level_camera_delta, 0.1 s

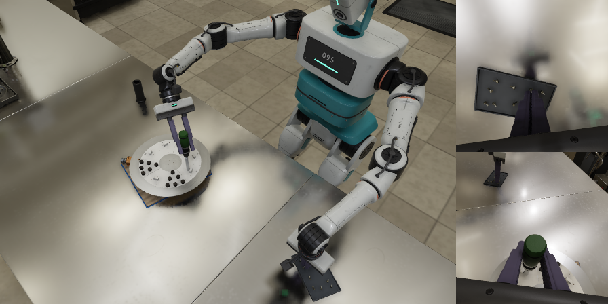R -130 845 740, 28 70 -65, -92 0 -39, 30. L 263 1008 408, 15 98 15, -68 0 73, 2. Base. Camera 1025, 1 76 65, 100 -1 0

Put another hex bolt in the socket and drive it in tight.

R499505500501500500470 L500501500500500500498 B500500500
